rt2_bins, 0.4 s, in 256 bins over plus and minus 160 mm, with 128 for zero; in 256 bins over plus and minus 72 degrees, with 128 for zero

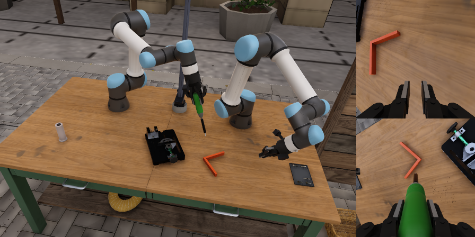R 377 147 332, 14 31 -94, -27 -90 -34, 33. L 488 513 132, -26 -56 -79, -42 80 -43, 17. Camera 1505 226 1048, -79 -12 -60, -18 98 3

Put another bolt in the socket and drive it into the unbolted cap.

0 112 54 134 116 134 123 185 127 181 114 141 96 78 222
